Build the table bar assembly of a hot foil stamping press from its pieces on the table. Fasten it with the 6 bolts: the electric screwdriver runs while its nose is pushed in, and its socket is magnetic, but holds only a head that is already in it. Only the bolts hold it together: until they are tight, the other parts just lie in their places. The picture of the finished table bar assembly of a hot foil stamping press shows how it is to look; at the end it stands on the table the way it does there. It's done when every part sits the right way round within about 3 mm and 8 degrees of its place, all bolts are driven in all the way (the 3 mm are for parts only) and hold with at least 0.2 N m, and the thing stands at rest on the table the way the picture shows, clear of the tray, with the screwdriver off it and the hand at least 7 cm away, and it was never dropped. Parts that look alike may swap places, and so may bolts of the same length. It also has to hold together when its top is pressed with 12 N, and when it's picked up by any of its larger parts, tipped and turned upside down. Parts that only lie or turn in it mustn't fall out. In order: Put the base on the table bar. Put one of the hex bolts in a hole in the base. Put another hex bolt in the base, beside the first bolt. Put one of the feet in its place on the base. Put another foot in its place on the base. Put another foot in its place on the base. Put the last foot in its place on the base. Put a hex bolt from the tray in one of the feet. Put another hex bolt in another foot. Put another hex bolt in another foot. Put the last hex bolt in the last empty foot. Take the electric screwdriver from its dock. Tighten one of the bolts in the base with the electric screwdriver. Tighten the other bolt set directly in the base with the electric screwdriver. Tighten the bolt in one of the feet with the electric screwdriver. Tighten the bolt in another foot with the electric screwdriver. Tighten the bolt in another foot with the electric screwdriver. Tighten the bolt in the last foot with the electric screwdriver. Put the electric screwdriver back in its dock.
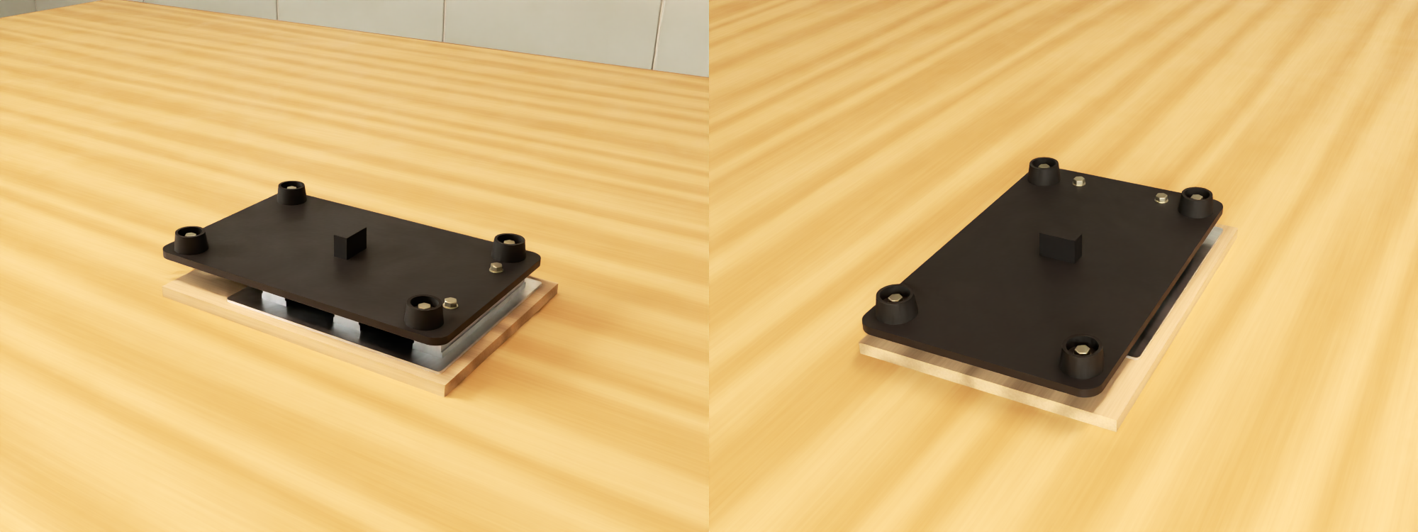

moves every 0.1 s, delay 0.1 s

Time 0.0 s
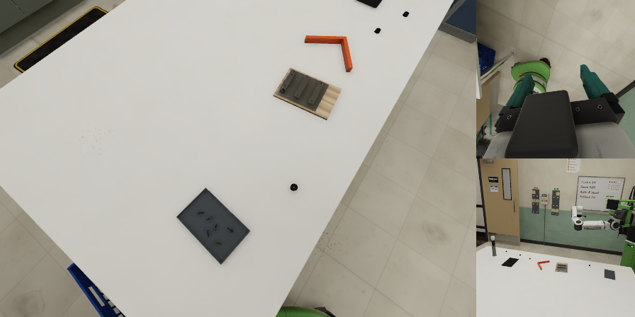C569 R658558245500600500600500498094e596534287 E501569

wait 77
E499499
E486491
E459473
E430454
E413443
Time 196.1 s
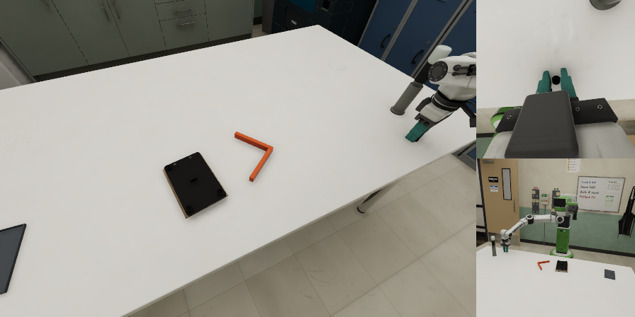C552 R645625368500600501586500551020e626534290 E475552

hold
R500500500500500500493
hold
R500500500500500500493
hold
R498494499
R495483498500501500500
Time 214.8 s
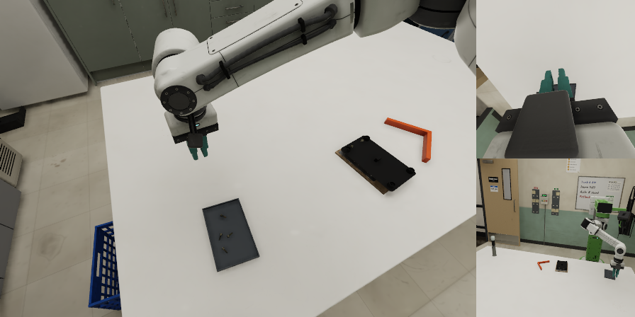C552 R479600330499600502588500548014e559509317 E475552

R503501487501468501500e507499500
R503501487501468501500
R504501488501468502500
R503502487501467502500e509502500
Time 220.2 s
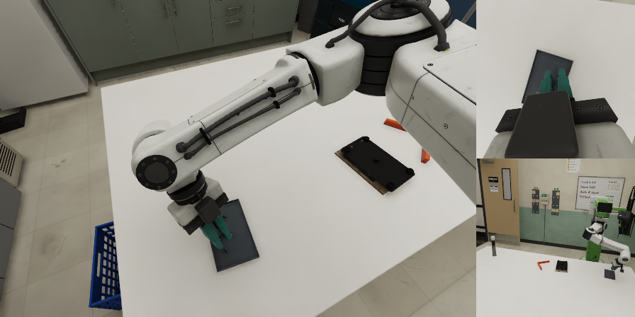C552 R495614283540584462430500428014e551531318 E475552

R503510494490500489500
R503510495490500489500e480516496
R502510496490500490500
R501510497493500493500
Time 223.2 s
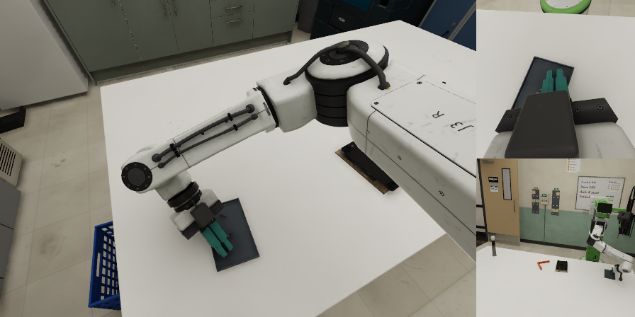C552 R497620280555564447430500428007e541542316 E475552

hold
hold
R501494505501500501500
R501486511
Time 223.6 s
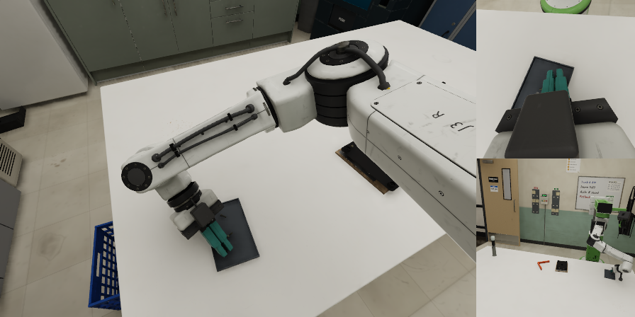C552 R497620280555565447430500428006e541543316 E475552

R505484524503502503500e514483504
R511488536505503505500
R520492542508503507500
R526495542509503508500e541482505
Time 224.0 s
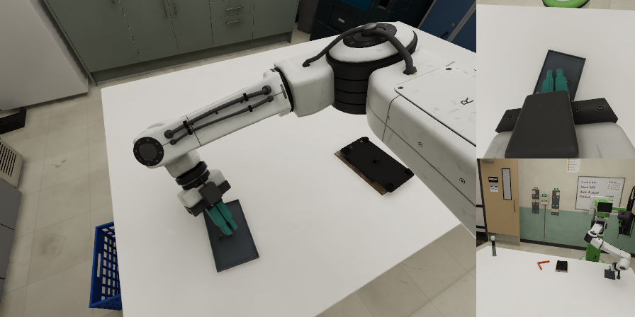C552 R500616292549571449428500431006e547538317 E475552

R531494540509504509500
R535494538510505509500e552481499
R537494535511505510500
R538495533512505510500e555481491
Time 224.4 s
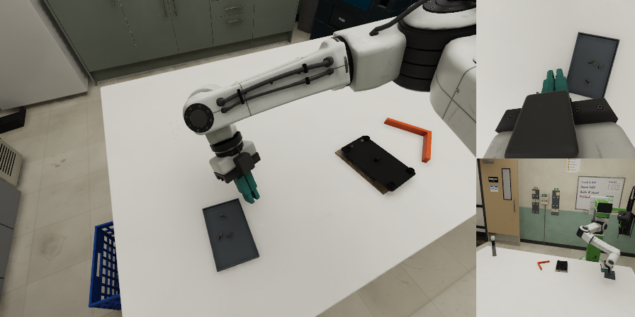C552 R514613309536583458424500435006e567530318 E475552

R540497530513505510500
R542496528514505510500
R544497524514506510500e560487476
R546498520514506510500
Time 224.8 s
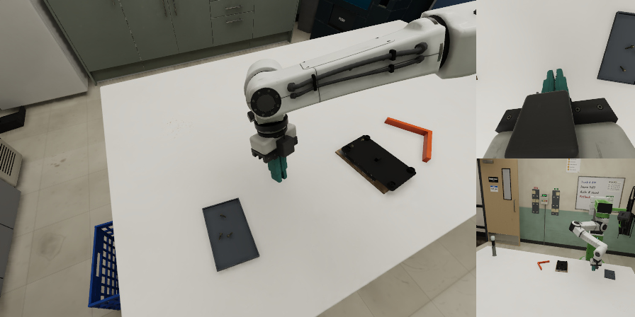C552 R531610321520594473419500441006e591522313 E475552

R547498517515506509500
R548498514515506509500e557493461
R548499511515506509500
R548499509515505509500
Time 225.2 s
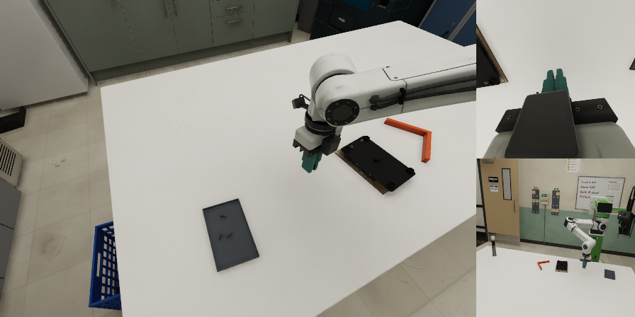C552 R551611328505600493414501449006e616520298 E475552

R548501505514505508500
R548500502514505507500
R548501496514505507500
R548501491513505506500
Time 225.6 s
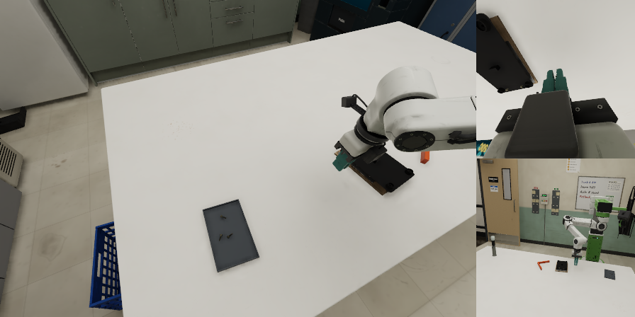C552 R572611330494599514410500456006e637522276 E475552

R547501487512505506500
R545502483512504505500
R541503480510504504500
R536504478508503503500
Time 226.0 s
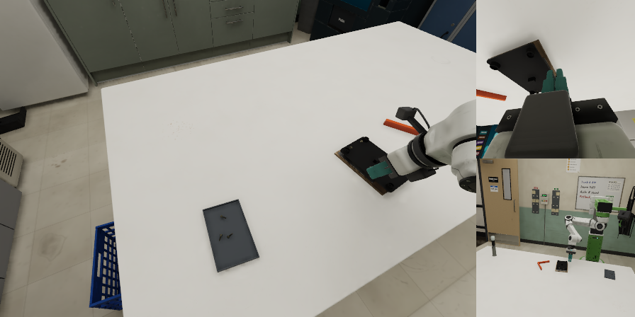C552 R592612324487594532408500462006e650527247 E475552

R527506479506502502500
R518506483504501501500
R509504490
hold
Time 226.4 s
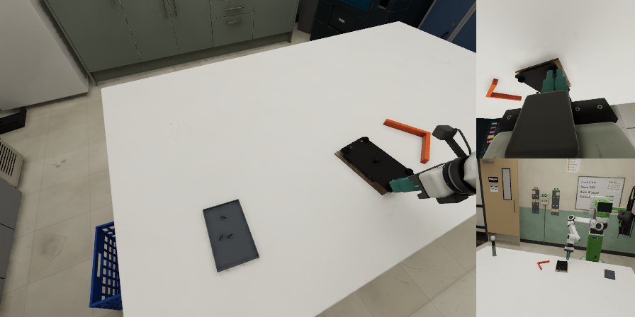C552 R602614316486591539407501464006e652530225 E475552

hold
hold
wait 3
R500500500500500501500
hold
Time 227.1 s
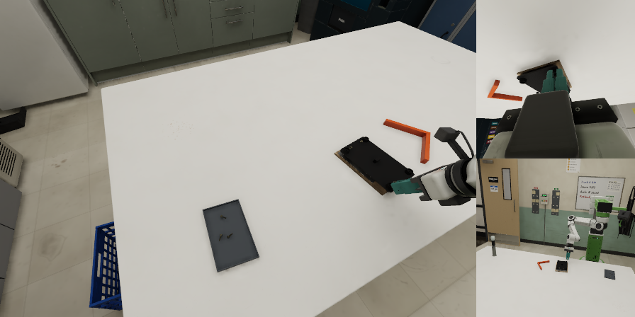C552 R602614316486591539407501464006e652530224 E475552

hold
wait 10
R501500500
R503501501
R504503502
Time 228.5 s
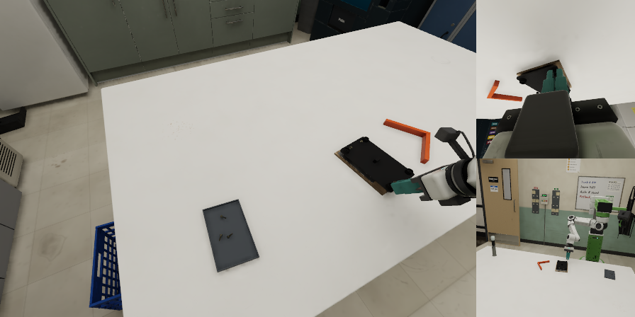C552 R602614316485591539407500464006e652530224 E475552

R502503503
R499503503
R499503502
R500503501
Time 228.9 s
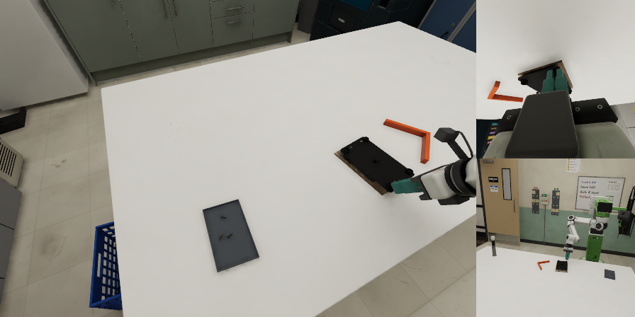C552 R603616317485591539407500464006e652531225 E475552

R501502501
R500502500
R500502500
R500502500
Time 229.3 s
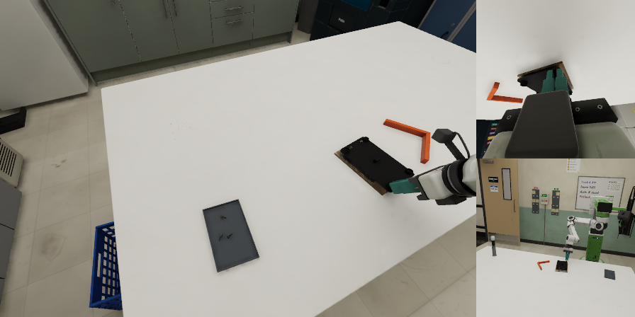C552 R603617317485591539407500464006e652532225 E475552

hold
R500501499
hold
R500501498
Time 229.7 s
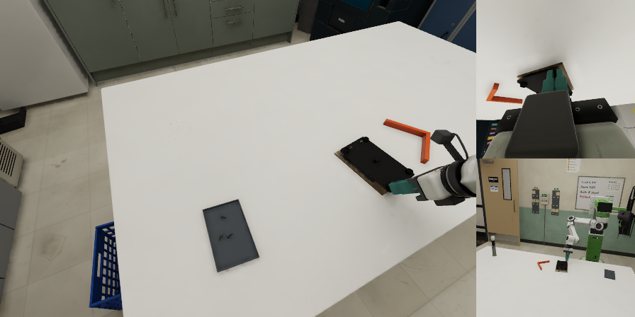C552 R603618317485591539407500464006e652532225 E475552

R501500500
hold
R500500501
R498501500
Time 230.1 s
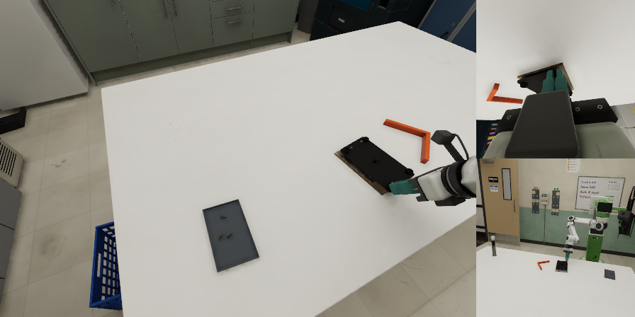C552 R603618317485591539407500464006e652532225 E475552

hold
R500500500
hold
hold
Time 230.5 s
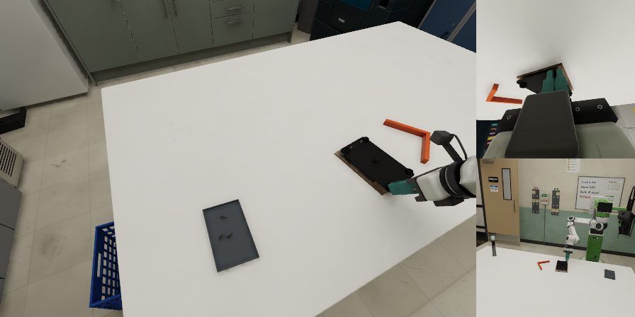C552 R603618317485591539407500464006e652533225 E475552

hold
hold
hold
hold
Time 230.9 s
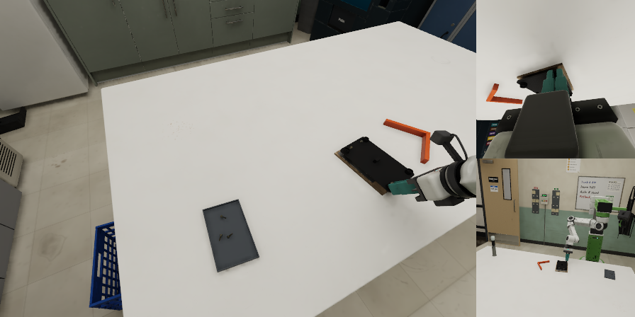C552 R603618317485591539407500464006e652533225 E475552

hold
R500500500500500500505
hold
hold
